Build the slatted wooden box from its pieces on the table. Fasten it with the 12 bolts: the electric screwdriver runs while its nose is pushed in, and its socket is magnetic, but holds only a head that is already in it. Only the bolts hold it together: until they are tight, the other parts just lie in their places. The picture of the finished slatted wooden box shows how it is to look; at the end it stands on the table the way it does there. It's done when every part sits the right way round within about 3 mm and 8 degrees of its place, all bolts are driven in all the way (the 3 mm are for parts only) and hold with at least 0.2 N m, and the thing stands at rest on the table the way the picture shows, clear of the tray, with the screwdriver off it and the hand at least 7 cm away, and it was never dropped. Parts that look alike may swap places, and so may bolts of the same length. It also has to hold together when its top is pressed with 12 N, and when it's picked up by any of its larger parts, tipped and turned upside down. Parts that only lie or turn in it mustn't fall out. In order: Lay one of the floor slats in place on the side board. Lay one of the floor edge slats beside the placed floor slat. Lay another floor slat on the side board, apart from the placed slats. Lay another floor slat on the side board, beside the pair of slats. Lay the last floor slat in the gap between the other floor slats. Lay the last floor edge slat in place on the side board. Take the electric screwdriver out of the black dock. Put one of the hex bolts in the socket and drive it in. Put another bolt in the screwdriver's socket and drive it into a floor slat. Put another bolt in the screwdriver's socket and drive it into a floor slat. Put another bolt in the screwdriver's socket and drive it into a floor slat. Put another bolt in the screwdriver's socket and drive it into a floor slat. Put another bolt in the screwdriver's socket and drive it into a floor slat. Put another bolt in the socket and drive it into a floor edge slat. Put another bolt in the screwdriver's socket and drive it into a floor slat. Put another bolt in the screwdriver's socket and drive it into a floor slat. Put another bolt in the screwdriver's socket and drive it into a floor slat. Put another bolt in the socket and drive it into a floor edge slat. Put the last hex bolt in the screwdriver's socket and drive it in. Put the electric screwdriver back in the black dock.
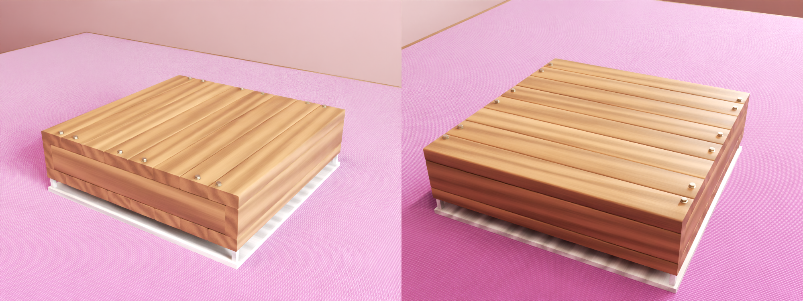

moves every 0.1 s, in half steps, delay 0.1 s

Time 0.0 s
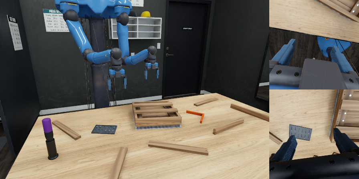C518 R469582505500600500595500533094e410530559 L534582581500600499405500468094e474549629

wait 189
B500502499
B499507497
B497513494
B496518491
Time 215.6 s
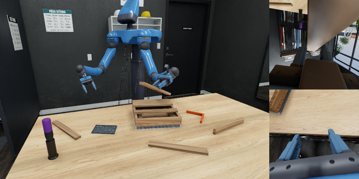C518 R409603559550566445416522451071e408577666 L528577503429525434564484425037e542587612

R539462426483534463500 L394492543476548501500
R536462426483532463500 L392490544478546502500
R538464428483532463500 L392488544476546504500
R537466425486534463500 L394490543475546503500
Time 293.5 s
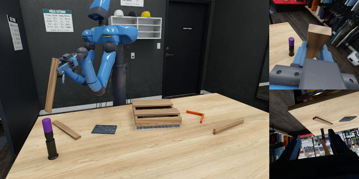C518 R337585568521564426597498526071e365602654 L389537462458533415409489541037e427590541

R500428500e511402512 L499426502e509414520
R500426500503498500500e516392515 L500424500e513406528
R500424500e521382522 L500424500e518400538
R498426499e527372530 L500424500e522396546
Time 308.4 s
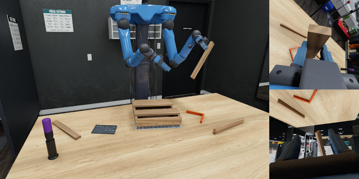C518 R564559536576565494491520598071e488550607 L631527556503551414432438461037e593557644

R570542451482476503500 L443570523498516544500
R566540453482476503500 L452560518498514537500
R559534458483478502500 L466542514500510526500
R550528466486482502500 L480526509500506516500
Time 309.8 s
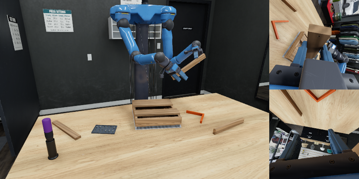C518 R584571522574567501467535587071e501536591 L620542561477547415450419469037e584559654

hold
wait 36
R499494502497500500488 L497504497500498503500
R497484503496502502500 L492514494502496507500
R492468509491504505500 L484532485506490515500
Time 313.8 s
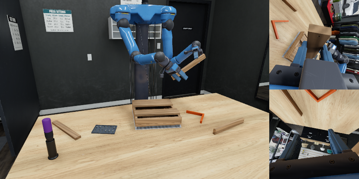C518 R584569522573568499467537587071e501537591 L619544559478547415454418467037e583559655

R488450518481504511500 L476550476508482522500
R482444526475506516500 L468568467510476529500
R476448530468510521500 L462582462512474536500
R474468533461512523500 L460590457514472540500
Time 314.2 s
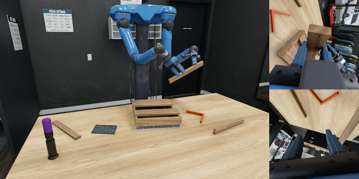C518 R579557528563574479467551579059e500543600 L611560551481550415481414453037e578560660

R472496534460512524500 L463590457514472540500
R471528533461512523500 L461590459516472538500
R473554530462512521500 L462592462516470538500
R477568525467510519500 L462586464514472537500
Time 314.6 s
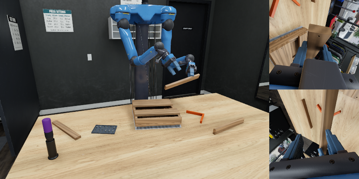C518 R574563534549575455464564567059e496552615 L604578543484554417514418444037e577560661

R481570521475508516500 L465576467512476533500
R487560516481506511500 L473560473510482526500
R494542511489504507500 L481540482506488518500
R496522505495502503500 L490520490502492510500
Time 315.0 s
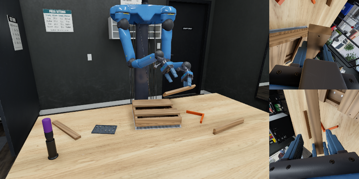C518 R571576538540571442461571559059e491555625 L597593537485558420538428442037e578560659

L497506495501496506500
hold
hold
hold
R500500500
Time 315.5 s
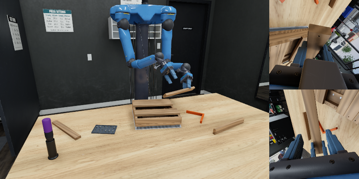C518 R571577538540571441460571558059e491556625 L597593537485558420540429442037e578560658

hold
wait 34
R503504497
R509512489
R515526478
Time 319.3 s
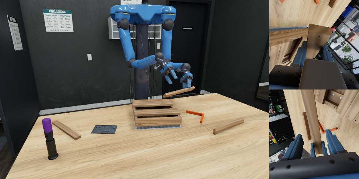C518 R572579536540571441460571558059e491555624 L597593537485558420539429442037e578560658

R522542466
R527548460
R528546461
R525538469
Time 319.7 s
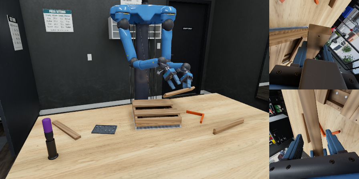C518 R577588529540571442460571558059e497552619 L597593536485558420540429442037e578560658

R516526477
R508516486
R505510494
R503504497
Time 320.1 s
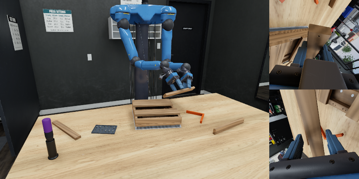C518 R580593525540571441460571559059e500550615 L597593537485558420540429442037e578560658

R501500498
hold
R500500500500502500460
R500498500500502500460
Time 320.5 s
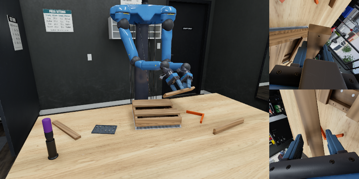C518 R580593524539571441461571559059e500550615 L597593536485558420540429442037e578560658

R499498502500500500460
hold
R500500500500500500460
R500500500500500500463
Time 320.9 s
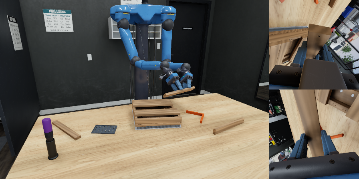C518 R580593525539571441461571559038e500550615 L597593536485558420540429442037e578560658

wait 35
L499498502500500500522
hold
hold
hold
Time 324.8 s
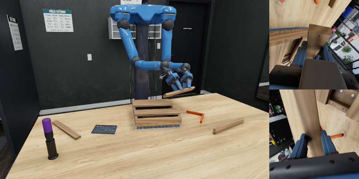C518 R580593525539571441461571559037e500550615 L597593537486558420540429442052e578560658

hold
R502498501
hold
L501496506
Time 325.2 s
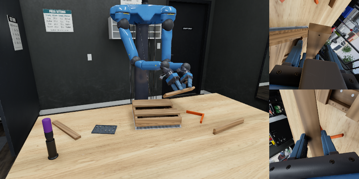C518 R580593525539571441461571559037e500550615 L597593537485558420540429442059e578560658

L501490511
R493500499502500501500 L502482522
R486504499506504502500 L501478534502502501500
R470512496512508504500 L491484539506506502500
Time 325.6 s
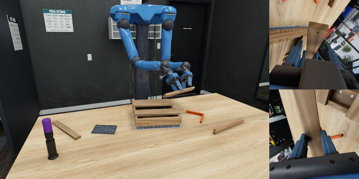C518 R579594524538572442461569561037e500550615 L598590541485558420539429441059e577560662

R452520492519514508500 L479490539509508505511
R432530489530520511500 L467500532514512508500
R420538487537524514500 L463508524517514508500
R414540485542526515500 L469512513515512507500
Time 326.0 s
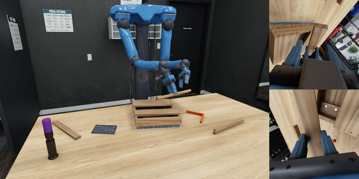C518 R562601522522588458467548582037e499549610 L591590549474565429537438430070e576560664

R413538484542526515500 L478510508511508506500
R412538485542526515500 L489504504
R415536488540526514500 L496500502502502501500
R422530491536524513500
